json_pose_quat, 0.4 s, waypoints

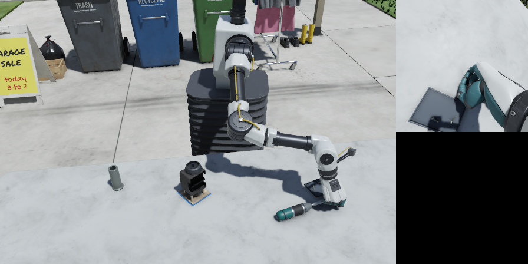R 402 -585 771, -3 40 -92, 46 -81 -37, 0, tips 18 41 105, 19 54 107, 7 45 63, -10 43 56, -22 42 51. Base. Camera 81 -1537 1750, -14 80 -58, 99 14 -6
{"arm": {"position": [0.402, -0.585, 0.771], "rotation": [0.203, -0.950, -0.233, -0.033], "gripper": 0.000, "thumb": [0.018, 0.041, 0.105], "index": [0.019, 0.054, 0.107], "middle": [0.007, 0.045, 0.063], "ring": [-0.010, 0.043, 0.056], "little": [-0.022, 0.042, 0.051]}, "base": [0.000, 0.000, 0.000]}

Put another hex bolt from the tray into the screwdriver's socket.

{"arm": {"rotation": [0.203, -0.951, -0.233, -0.032], "thumb": [0.018, 0.036, 0.105], "index": [0.019, 0.058, 0.107], "middle": [0.007, 0.045, 0.066], "ring": [-0.010, 0.043, 0.057], "little": [-0.021, 0.041, 0.051]}}
